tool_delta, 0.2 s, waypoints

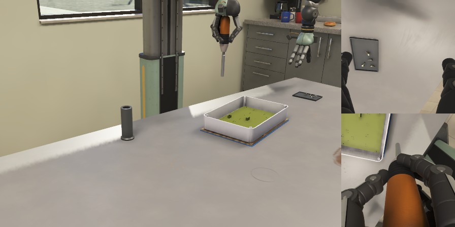R 210 202 1355, -2 100 3, -93 -3 36, 30, tips 0 -21 144, 23 8 147, 0 27 146, -23 7 147. L 657 372 1717, 0 100 -1, 66 0 75, 126, tips 0 75 145, 23 -103 129, 0 -74 147, -23 -102 129. Base. Camera 514, 0 35 94, 100 -1 0

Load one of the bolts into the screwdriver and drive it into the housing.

R500501499500500500485t500526488i500487493m500483495r500488495 L501499499499500500500t500500500i500501500m500500500r500500500 B503531499
